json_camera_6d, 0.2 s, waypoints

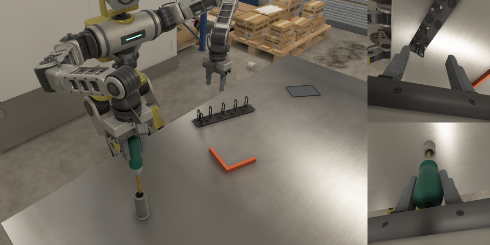R -131 76 791, 1 79 62, -72 43 -54, 36. L 130 -154 1242, -1 79 62, 70 44 -56, 60. Base. Camera 1590, 0 -78 -62
{"right": {"position": [-0.131, 0.076, 0.791], "rotation": [0.689, 0.443, -0.574, -0.725, 0.432, -0.536], "gripper": 0.036}, "left": {"position": [0.130, -0.154, 1.242], "rotation": [0.711, -0.430, 0.557, 0.703, 0.441, -0.557], "gripper": 0.060}, "base": [0.000, 0.000, 0.000]}

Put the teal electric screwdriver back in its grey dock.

{"right": {"position": [-0.133, 0.095, 0.806], "rotation": [0.689, 0.444, -0.573, -0.725, 0.432, -0.537], "gripper": 0.026}, "left": {"position": [0.130, -0.155, 1.242], "rotation": [0.711, -0.430, 0.557, 0.703, 0.441, -0.558], "gripper": 0.060}, "base": [0.000, 0.000, 0.000]}
